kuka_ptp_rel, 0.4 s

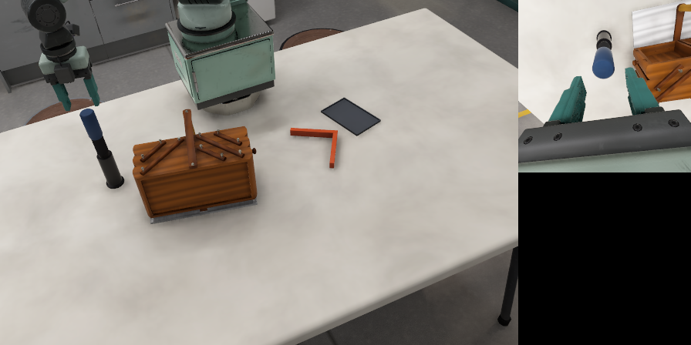R joints 30 28 -38 112 24 48 -68, 220 -405 273, 1 0 -100, 22 97 1, 55. Camera 1240 -337 920, -67 22 -70, 39 92 -8

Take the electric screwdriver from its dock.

PTP_REL {A1 3.63, A2 4.55, A3 4.11, A4 2.36, A5 4.32, A6 -6.59, A7 -3.98}
